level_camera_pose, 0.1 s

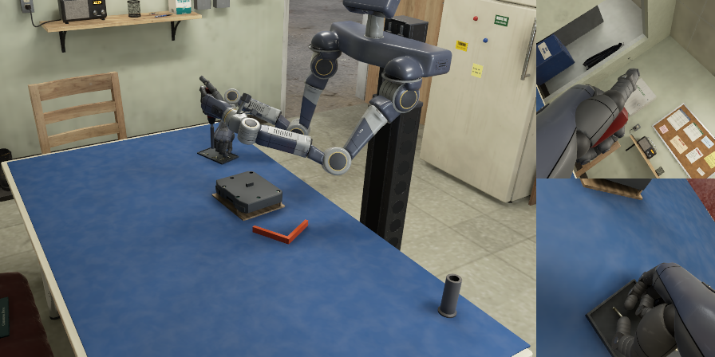R -145 959 2075, 1 100 1, -28 1 -96, 2, tips 18 34 106, 18 60 108, 7 43 74, -10 40 66, -21 39 60. L -181 606 1871, -13 -26 96, 96 19 18, 0, tips 69 -94 79, 21 -47 90, 5 -36 80, -11 -30 67, -28 -39 73. Base. Camera 1728, 1 45 89, 100 -2 0
R464740769501600501472501404002t500500500i500500500m500500500r500500500l500500500 L455651718487474596596519518000t500500500i500500500m500500500r500500500l500500500 B500500500

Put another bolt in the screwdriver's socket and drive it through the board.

Rl500500499 L455651718487475596596519518000t496499501i500502495m500499494r500499495l500500498
